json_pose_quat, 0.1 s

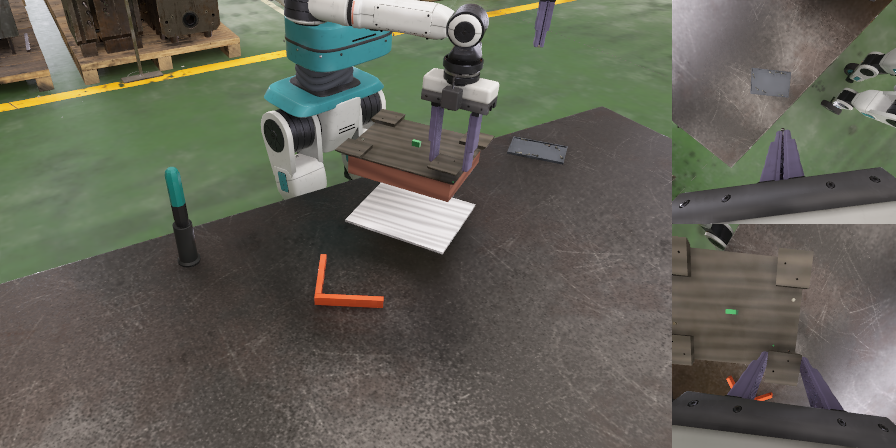R 615 -205 221, 0 0 -100, 96 29 0, 58. L 399 391 261, 0 0 -100, -76 -65 0, 2. Base. Camera 1239 -1021 802, -62 52 -59, 64 76 0
{"right": {"position": [0.615, -0.205, 0.221], "rotation": [0.001, 0.594, 0.804, -0.001], "gripper": 0.058}, "left": {"position": [0.399, 0.391, 0.261], "rotation": [0.001, -0.907, 0.420, 0.002], "gripper": 0.002}, "base": [0.000, 0.000, 0.000]}

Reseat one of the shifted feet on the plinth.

{"right": {"position": [0.616, -0.205, 0.209], "rotation": [0.001, 0.577, 0.816, -0.001], "gripper": 0.049}, "left": {"gripper": 0.000}, "base": [0.000, 0.000, -0.001]}
